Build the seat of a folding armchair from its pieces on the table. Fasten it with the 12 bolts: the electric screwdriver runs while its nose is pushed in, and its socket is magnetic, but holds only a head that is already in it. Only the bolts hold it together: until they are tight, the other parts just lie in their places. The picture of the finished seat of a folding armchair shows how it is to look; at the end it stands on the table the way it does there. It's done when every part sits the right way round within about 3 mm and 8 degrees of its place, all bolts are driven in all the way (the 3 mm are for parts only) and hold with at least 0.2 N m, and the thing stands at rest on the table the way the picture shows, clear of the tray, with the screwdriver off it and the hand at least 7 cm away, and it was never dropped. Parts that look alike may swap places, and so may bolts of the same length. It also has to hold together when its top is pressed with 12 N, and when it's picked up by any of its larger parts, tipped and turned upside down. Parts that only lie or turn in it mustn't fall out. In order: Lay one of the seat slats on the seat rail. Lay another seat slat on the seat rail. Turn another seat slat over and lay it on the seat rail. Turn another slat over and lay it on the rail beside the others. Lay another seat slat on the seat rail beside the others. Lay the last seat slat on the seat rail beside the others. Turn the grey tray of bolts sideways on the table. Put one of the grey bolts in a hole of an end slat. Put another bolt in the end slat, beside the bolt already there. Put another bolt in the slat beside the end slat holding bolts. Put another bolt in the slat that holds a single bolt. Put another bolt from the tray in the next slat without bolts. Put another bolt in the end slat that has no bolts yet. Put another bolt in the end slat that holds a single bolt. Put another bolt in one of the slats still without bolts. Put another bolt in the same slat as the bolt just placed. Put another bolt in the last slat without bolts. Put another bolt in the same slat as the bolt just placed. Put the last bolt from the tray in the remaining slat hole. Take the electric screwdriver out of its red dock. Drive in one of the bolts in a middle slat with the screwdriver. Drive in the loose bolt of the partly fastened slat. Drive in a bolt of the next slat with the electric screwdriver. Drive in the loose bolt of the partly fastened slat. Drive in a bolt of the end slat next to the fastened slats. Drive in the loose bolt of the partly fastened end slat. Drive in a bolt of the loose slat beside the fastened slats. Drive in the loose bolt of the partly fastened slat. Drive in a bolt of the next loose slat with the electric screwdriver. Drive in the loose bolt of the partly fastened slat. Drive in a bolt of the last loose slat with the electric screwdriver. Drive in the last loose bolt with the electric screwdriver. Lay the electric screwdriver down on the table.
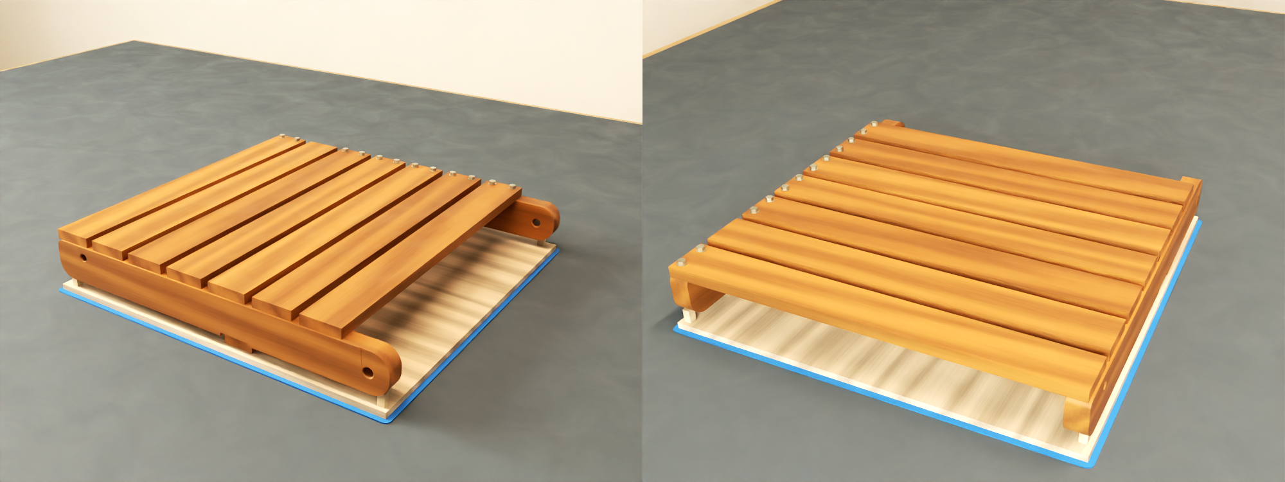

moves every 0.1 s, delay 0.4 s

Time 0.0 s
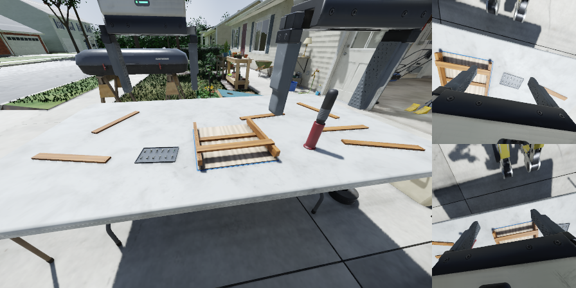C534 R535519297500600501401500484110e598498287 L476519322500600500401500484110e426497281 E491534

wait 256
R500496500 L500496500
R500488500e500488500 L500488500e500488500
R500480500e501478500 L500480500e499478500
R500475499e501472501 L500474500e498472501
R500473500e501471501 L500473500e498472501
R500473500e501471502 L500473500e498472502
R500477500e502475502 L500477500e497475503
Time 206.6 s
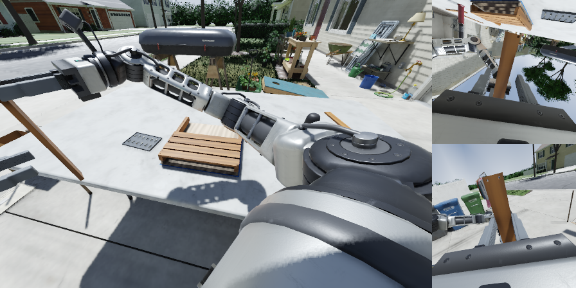C540 R416524308433503426426502567032e518553341 L410556298567506574426500567052e395566192 E452540

R522524527504502482500 L495512468486501513500
R522524527504502482500 L494512468487501513500
R522524528505502482500e510485503 L493512468487500513500
R521524528505503482500 L493512469486500512500
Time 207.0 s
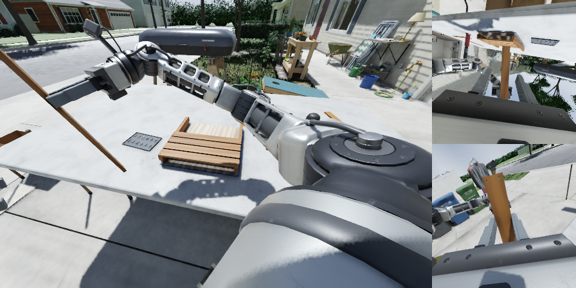C540 R424533318434522428430516570032e525548344 L407561285563532571426499567052e392558179 E452540

R521524528505504482500 L494512469486501512500
R521525528505505482500 L495512468486501513500
R522524528505506483500 L494511468486501513500
R522524528506506484500 L493510468487501512500
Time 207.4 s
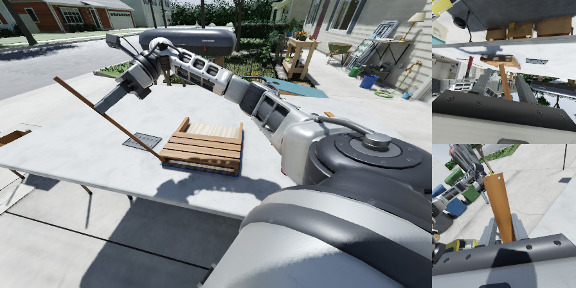C540 R433543330440543433439529573032e531544345 L404567271555557561426499567052e392550170 E452540

R522524529506506484500 L493510467487501512500
R522523530506506483500 L493510467486500513500
R522522529506507484500 L493510467486500513500
R522523528507507484500 L493510468486501512500
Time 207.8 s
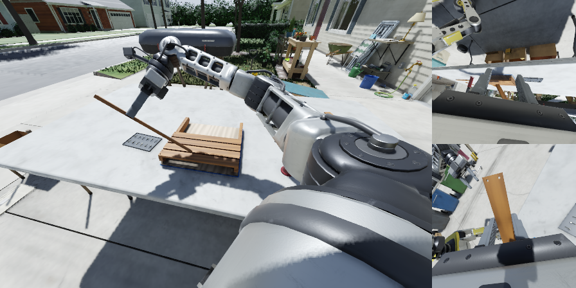C540 R443554342449562441454538580032e534540346 L402572257543577547427499568052e393544163 E452540

R523523529507508484500 L493510467486501512500
R523523529507508485500 L492509466486501513500
R523523529508509486500 L492508466486500513500
R522522530509509486500 L493507468487500512500
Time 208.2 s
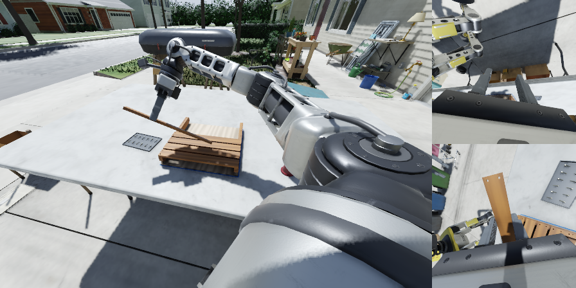C540 R452564355460578451471540587032e535537346 L399576243527591530427499569052e395541157 E452540

R522522530509509486500 L494506473489501510500
R522522529509510486500 L495505479491501507500
R523522529509510487500 L497503488494500504500
R522521529509509487500
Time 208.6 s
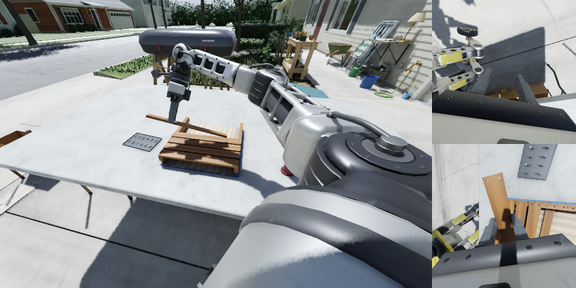C540 R462574367473590465491534594032e535536346 L396580229509599511428499569052e397539153 E452540

R519522524508507489500
R514522518506506492500
R508523510503504495500
R502522504
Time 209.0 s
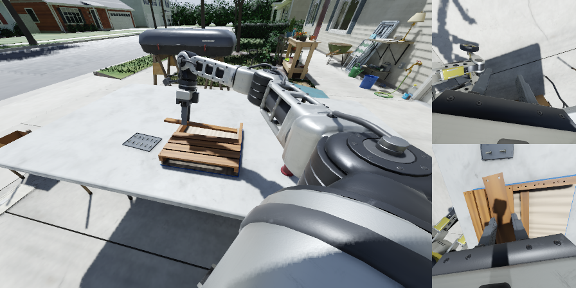C540 R472583380488597480510521597032e535536346 L394581221500600500428500570052e399538150 E452540

R499515501
R500506500501500500500
hold
hold
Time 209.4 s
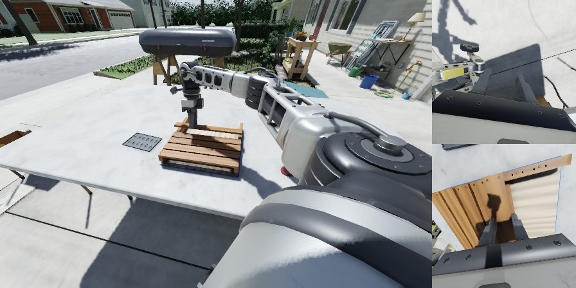C540 R477593386497599487519513597032e533538346 L394581221500600500428500570052e399538150 E452540

hold
hold
hold
hold
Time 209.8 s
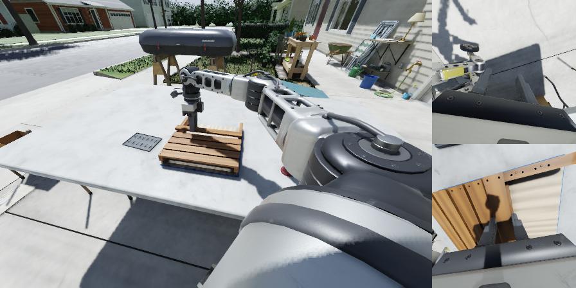C540 R477595386497599488519512597032e533539346 L394581221500600500428500570052e399538151 E452540

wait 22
R500501500
R500502500
R501503500
R501503500
hold
R500502500
R500502500
R500502500
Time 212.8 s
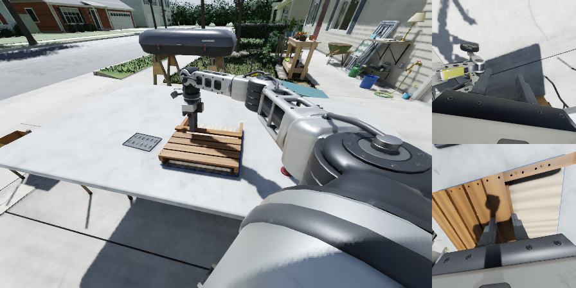C540 R477596387497599488519512597032e533540346 L394581221500600500428500570052e399538151 E452540

R500502500
hold
R500501500
hold
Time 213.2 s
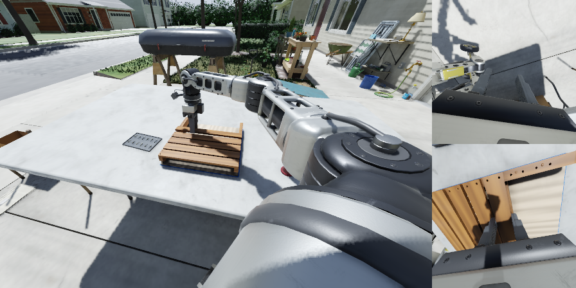C540 R477597387497599488519512597032e533540346 L394581221500600500428500570052e399538151 E452540

hold
hold
hold
hold
hold
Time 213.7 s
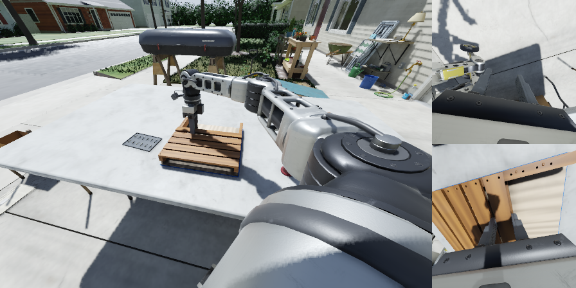C540 R477598387498599488519512597032e533540346 L394581221500600500428500570052e399538151 E452540

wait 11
R500500500500500500514
R500500500500500500511
R500499500
R500490500
R500481500
R500478500
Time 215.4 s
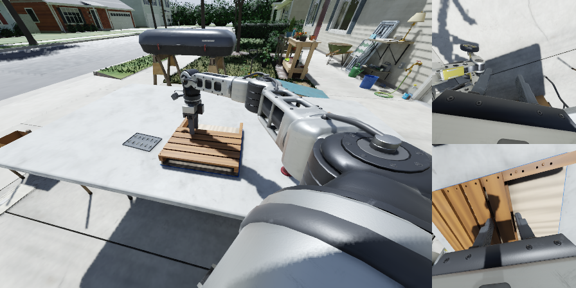C540 R477598387498599488519512597046e533540346 L394581221500600500428500570052e399538151 E452540

R500480500
R500488500
hold
hold
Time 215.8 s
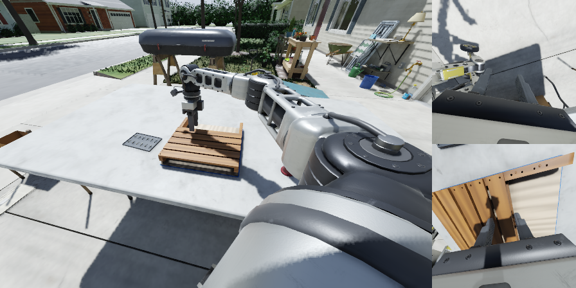C540 R477592387497599488519512597043e533539346 L394581221500600500428500570052e399538151 E452540

hold
hold
hold
hold
hold
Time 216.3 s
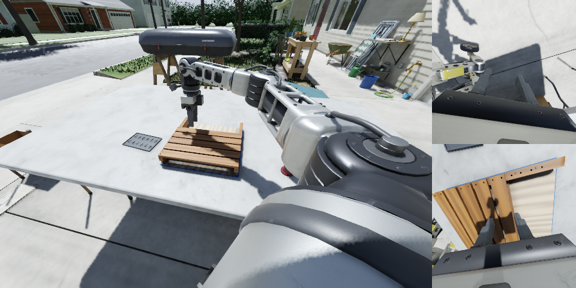C540 R477588387497599488519512597043e533536346 L394581221500600500428500570052e399538151 E452540

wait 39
R500500500500500500509
R497500498500497500500
R494499494500492501500
R490499489501487501500
R488499486501484502500
R486499485501482502500
R485498485502481502500
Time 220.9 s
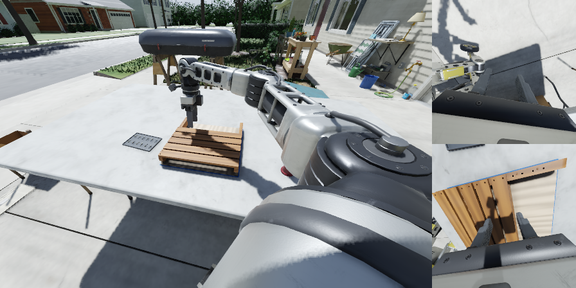C540 R476588386498599488516512598052e533537346 L394581221500600500428500570052e399538150 E452540

R485498485502481502500
R486498485501482502500
R486498485501482501500
R486499485501482501500
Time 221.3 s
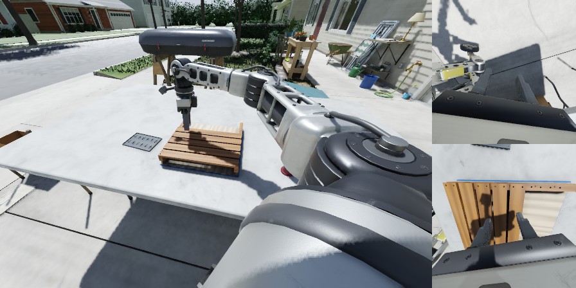C540 R471588380498599489492511599052e532537346 L394581221500600500428500570052e399538150 E452540

R486499485501482501500
R486499485501481502500
R486498485502481502500
R486498485502482501500
